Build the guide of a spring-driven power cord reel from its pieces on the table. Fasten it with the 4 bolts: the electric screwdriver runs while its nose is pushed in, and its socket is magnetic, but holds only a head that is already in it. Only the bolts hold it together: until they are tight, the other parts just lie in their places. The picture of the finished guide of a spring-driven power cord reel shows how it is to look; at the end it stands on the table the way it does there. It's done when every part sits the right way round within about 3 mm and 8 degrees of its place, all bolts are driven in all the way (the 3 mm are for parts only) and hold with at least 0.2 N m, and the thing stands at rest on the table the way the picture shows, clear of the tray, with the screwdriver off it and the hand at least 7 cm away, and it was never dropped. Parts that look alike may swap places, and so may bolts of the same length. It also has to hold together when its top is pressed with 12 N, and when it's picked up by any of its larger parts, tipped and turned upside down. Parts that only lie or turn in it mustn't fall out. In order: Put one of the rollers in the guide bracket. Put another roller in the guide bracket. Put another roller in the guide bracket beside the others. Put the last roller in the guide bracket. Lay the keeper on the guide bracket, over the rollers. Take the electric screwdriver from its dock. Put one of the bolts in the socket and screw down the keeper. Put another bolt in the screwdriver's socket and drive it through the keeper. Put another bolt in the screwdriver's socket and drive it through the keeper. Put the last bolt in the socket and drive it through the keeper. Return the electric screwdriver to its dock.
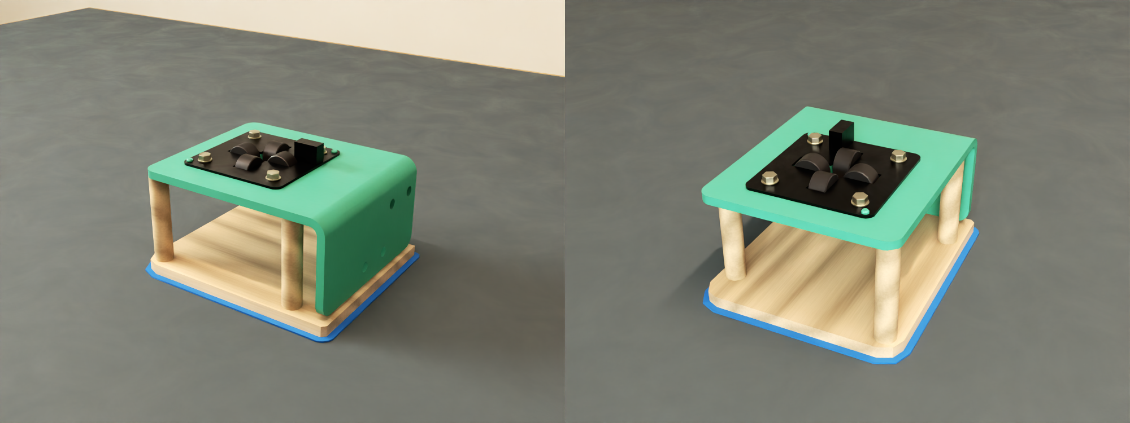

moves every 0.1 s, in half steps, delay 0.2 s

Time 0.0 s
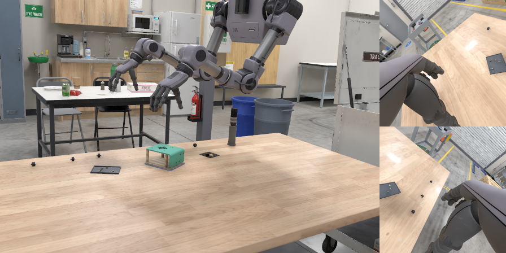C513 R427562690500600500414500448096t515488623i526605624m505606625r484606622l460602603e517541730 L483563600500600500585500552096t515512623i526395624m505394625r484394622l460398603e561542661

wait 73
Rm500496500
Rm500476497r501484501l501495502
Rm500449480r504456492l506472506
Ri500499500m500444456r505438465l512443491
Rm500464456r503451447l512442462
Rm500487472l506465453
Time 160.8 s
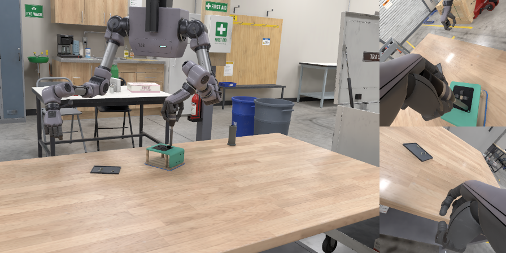C513 R356623673509600505530502405002t515534609i522559610m505543574r489540566l473538559e378571765 L486588660498600500598502522025t515472624i522432625m505432625r488457556l472460551e530570734

L502510504i499515496
Li499515496
L502508504i499515496
Li499516495
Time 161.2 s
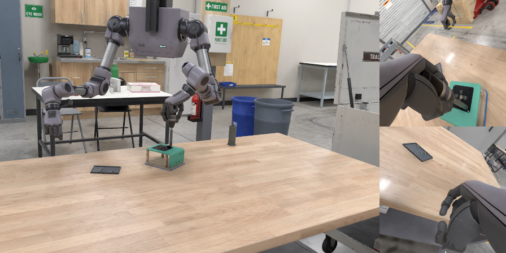C513 R356623673509600505530502405002t515534609i522559610m505543574r489540566l473538559e378570765 L486589660498600500598502522025t515472624i522432625m505432625r488457556l472460551e530570735

Li499516495
L500508504t503470488i499516495
Li499515495
L502508504i499515495
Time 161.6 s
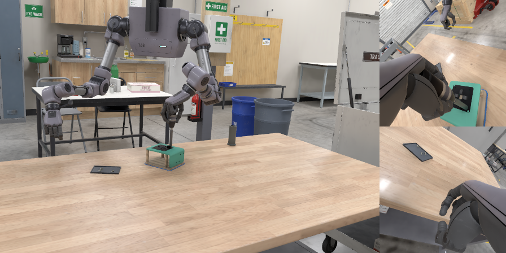C513 R356623673509600505530502405002t515534609i522559610m505543574r489540566l473538559e378571765 L486589660498600500598502522025t515472624i522432625m505432625r488457556l472460551e530570735

L502508504t504470488i499515496
Li499515496
L502510504i499515496
Li499515495
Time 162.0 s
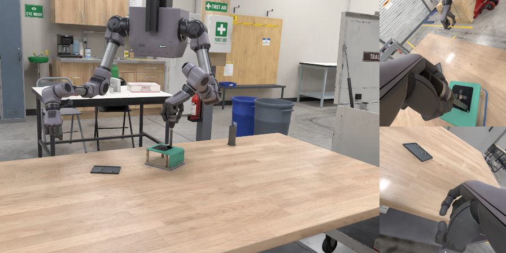C513 R356623673509600505530502405002t515534609i522559610m505543574r489540566l473538559e378571765 L486589660498600500598502522025t514472624i522432625m505432625r488457556l472460551e530570735

Li499515495
Li499515495
Li499515496
Li499515496
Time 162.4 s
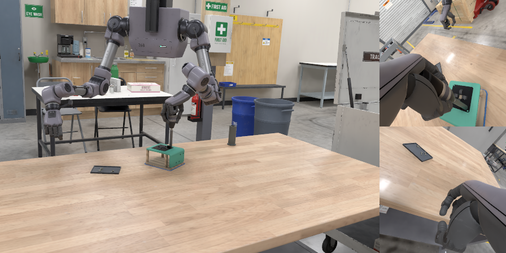C513 R356623673509600505530502405002t515534609i522559610m505543574r489540566l473538559e378571765 L486589660498600500598502522025t514472624i522432625m505432625r488457556l472460551e530570735

L502510504i499515496
Li499515495
Li499516495
Li499515495
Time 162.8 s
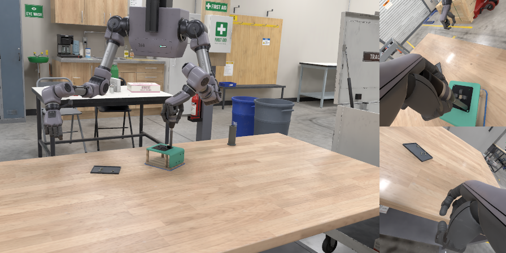C513 R356623673509600505530502405002t515534609i522559610m505543574r489540566l473538559e378571765 L486589660498600500598502522025t514472624i522432625m505432625r488457556l472460551e530570736

Li499515496m499513495
Li499515496m499513495
L501510502t505470488
Li499516495
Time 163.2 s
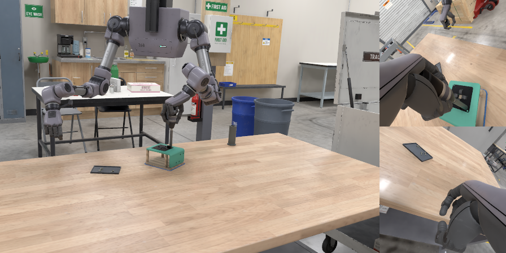C513 R356623673509600505530502405002t515534609i522559610m505543574r489540566l473538559e378571765 L486590660498600500598502522025t514472624i522432625m505432625r488457556l472460551e530570736

Li499516495
Li499516495
L501510506t498470488i499517495m499511495
Lt499470488i499516495
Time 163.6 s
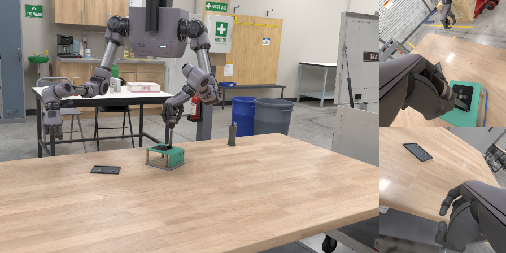C513 R356623673509600505530502405002t515534609i522559610m505543574r489540566l473538559e378571765 L486590659498600500597502523025t521472624i522431625m505434625r488457556l472460551e529570735

Li499516495m499513495
Li499516495
hold
hold
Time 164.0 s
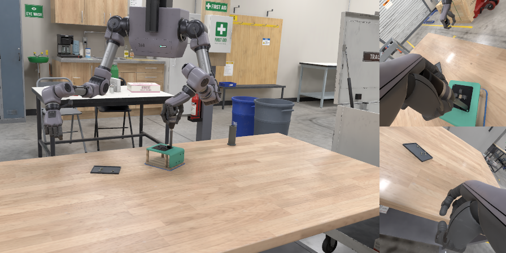C513 R356623673509600505530502405002t515534609i522559610m505543574r489540566l473538559e378571765 L486590660498600500598502522025t516472624i522431625m505432625r488457556l472460551e529570736

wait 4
L502504504
L502500504i499516496
L503492501i499516496
L503484501
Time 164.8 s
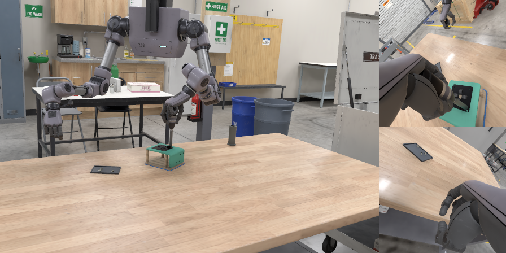C513 R356623673509600505530502405002t515534609i522559610m505543574r489540566l473538559e378571765 L486589660498600500598502522025t515472624i522431625m505432625r488457556l472460551e529570735

L500472500t502471489i499517495
L493458499499504503500i499516495
L478456501498506508500i500516495
L456458507495510516500i500516495
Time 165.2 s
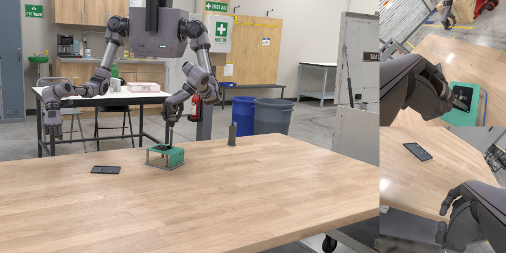C513 R356623673509600505530502405002t515534609i522559610m505543574r489540566l473538559e378571765 L486585660498600500598502522025t514472624i522432626m505432626r488457556l472460551e531569733

L432462513493516524500i500515495
L414464514489520531500i500515495
L403464513489522535500i500515495
L404464515492522536500i500515495
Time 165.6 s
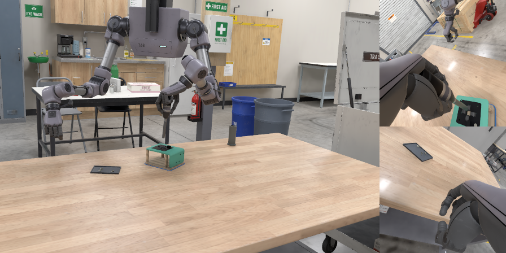C513 R356623673509600505530502405002t515534609i522559610m505543574r489540566l473538559e378571765 L474577662484599496598516512025t514472624i522432625m505432626r488457556l472460551e524570732

L405464514493522538500i500515495
L405464514495522537500t504470488i500515495
L405466514496522536500i500515495
L408468515496520536500i500515495
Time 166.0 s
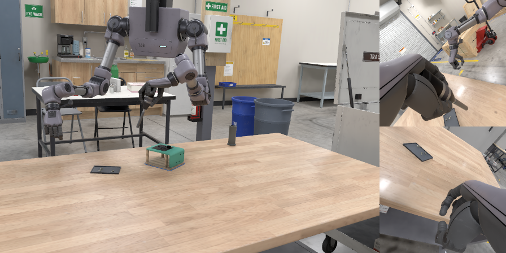C513 R356623673509600505530502405002t515534609i522559610m505543574r489540566l473538559e378571765 L453569665458591495591542495025t514472624i522432625m505432625r488457556l472460551e511572732

L414472514498520535500i500515495
L430478512499516528500i500515495
L450486508501512520500i500515495m499514494
L471492504502508512500t505470488m499514494
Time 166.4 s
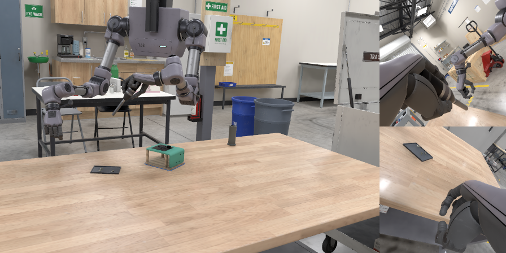C513 R356623673509600505530502405002t515534609i522559610m505543574r489540566l473538559e378571765 L433563668436577502576563481025t514472624i522432625m505432625r488457556l472460551e497572732

L488496502m499514494
Lm499514494
Lm499514494
Lm499514494
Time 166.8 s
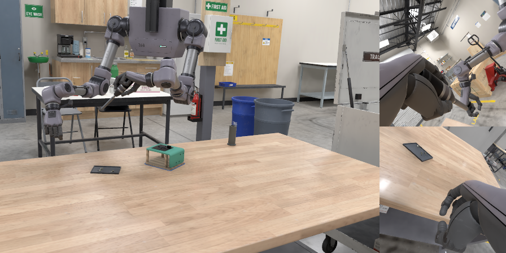C513 R356623673509600505530502405002t515534609i522559610m505543574r489540566l473538559e378571765 L427561670431572505569568478025t515472624i522432625m505432625r488457556l472460551e494571731

Lm499514494
Lm499514494
Lm499514494
Lm499514494
Lm499514494
Lm499514494
Lm499514494
Lm499514494
Lm499514494
Lm499514494
Lm499514494
Lm499514494
Lm499514494
Lm499514494
Lm499514494
Lm499514494
Lm499514494
Lm499514494
Lm499514494
Lm499514494
Lm499514494
Lm499514494
Lm499514494
Lm499514494
Lm499514494
Lm499514494
Lm499514494
Lm499514494
Lm499514494
Lm499514494
Lm499514494
Lm499514494
R508510498 Lm499514494
R516524496 Li500515496m499514494
R524534494 Li500515496m499514494
